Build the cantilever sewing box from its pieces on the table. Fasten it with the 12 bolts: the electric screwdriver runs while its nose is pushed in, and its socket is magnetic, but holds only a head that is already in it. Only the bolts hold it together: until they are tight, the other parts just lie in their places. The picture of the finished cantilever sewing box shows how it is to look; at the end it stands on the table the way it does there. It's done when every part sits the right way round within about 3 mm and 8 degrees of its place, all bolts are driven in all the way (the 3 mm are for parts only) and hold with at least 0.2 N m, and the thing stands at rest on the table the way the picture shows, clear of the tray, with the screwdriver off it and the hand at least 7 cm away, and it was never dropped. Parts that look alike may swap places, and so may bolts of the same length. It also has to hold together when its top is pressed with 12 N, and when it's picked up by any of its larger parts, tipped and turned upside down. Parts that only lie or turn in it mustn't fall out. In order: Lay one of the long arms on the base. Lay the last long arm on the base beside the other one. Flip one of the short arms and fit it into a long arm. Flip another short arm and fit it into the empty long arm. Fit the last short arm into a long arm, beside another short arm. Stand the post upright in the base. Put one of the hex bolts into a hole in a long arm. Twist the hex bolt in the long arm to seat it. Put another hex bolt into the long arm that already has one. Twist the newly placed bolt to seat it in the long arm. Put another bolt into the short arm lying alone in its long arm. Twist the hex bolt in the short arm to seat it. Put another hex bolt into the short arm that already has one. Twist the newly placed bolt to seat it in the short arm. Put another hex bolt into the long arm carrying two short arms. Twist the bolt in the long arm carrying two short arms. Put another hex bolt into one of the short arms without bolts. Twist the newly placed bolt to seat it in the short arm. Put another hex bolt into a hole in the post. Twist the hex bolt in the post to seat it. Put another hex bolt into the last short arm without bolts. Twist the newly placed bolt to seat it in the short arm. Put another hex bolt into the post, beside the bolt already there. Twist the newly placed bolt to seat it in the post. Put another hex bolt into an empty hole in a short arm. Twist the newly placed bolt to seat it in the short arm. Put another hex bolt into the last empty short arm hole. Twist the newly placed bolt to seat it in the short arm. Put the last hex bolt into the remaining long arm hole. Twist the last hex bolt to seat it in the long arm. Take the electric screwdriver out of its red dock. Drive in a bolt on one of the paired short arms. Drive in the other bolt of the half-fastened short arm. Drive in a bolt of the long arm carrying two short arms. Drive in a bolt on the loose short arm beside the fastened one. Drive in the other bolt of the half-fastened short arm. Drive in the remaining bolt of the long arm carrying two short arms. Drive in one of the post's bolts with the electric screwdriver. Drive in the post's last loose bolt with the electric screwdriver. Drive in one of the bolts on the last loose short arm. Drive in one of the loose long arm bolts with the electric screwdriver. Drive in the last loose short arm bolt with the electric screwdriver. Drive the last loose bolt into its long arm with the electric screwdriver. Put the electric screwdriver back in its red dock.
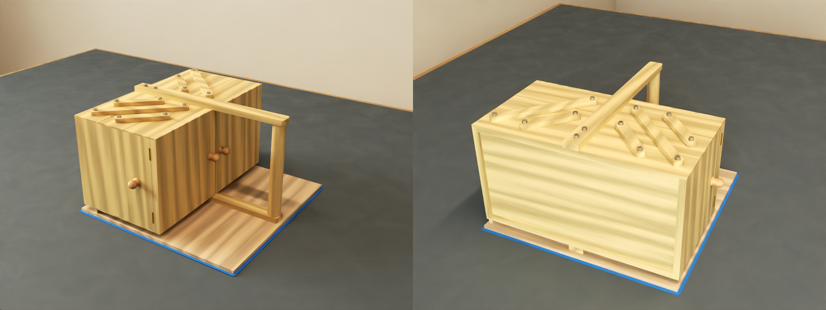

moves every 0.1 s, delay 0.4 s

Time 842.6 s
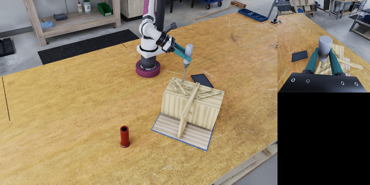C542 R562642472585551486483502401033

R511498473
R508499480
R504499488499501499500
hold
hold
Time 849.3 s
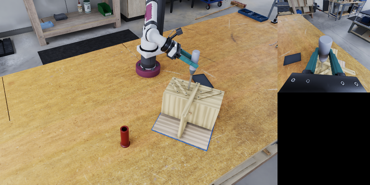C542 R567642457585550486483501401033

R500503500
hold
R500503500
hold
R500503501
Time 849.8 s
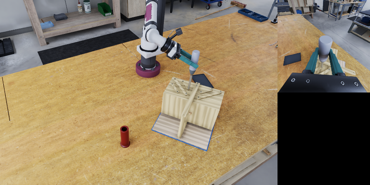C542 R567642457585550486483501401033

hold
R500503500
hold
R500504500
hold
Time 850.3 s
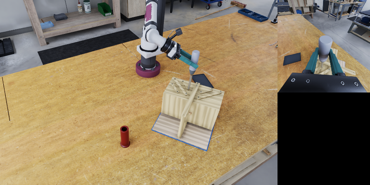C542 R567642458586550485483500401033

hold
hold
hold
hold
R500503500
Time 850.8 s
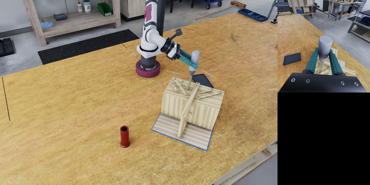C542 R567642458586550486483500401033

R500504500
hold
hold
hold
R500504500
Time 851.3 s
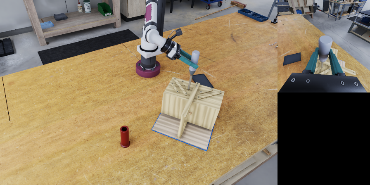C542 R567643458585550486483500401033

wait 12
R500500500
R499492499
R497486493
R494483483
R493488477
R493494477499500498500
R495498483
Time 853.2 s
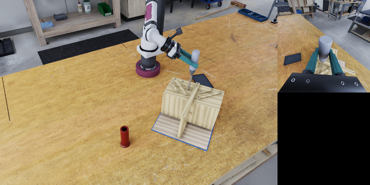C542 R567640457585550486483501401033

R498499492
R499499498500501500500
hold
hold
hold
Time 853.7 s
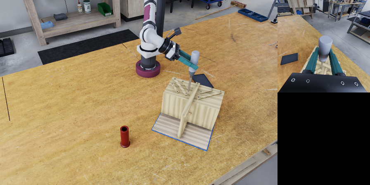C542 R564636447586550486484500401033

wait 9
R499501500
R496503501
R495504501501500501500
R498504500
R500503500
R500502500
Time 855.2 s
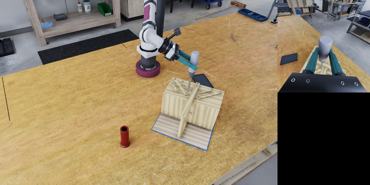C542 R563637447586550486483501401033

R500502500
hold
R500501500
R500501500
R500501500
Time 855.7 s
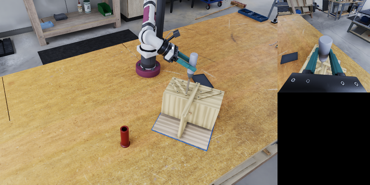C542 R562639447585551486483501401033

R500501500
R499502500
hold
R500503500
hold
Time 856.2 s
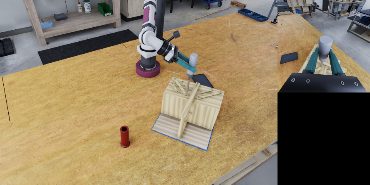C542 R562640447585551486483501401033

R500503501
R500504501
hold
hold
R501503501
